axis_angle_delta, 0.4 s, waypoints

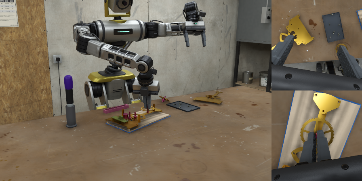R 511 -76 58, -21 20 -96, 69 73 0, 5. L 398 287 307, 41 -11 -90, -26 -97 0, 83. Base. Camera 1568 -701 450, -85 46 -25, 47 88 -1

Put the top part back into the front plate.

right position: -0.2 0.1 -0.3; rotation: -0.75 -0.66 0.02 2.1; gripper: 0.0
left position: 0.0 0.0 0.0
base: 0.0 0.0 0.0
